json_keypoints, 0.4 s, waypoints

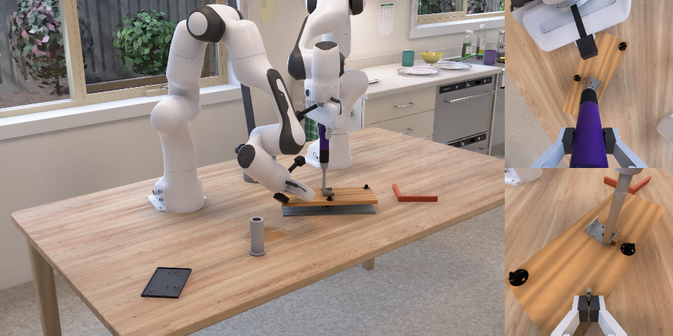R 380 -111 74, -6 76 -64, 100 8 0, 2. L 400 -17 268, 0 0 -100, -97 26 0, 30. Camera 1763 -1279 768, -77 55 -31, 59 81 -2
{"right": {"points": [388.1, -202.1, 151.2, 369.6, -111.4, 74.0, 391.3, -109.6, 74.0]}, "left": {"points": [400.9, -16.5, 387.8, 376.1, -10.5, 267.9, 424.6, -23.4, 267.7]}}

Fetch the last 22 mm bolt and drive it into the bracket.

{"right": {"points": [388.8, -199.7, 147.1, 371.3, -109.1, 69.7, 391.3, -107.5, 69.8]}, "left": {"points": [401.0, -16.4, 387.5, 390.7, -14.2, 267.6, 410.1, -19.4, 267.5]}}
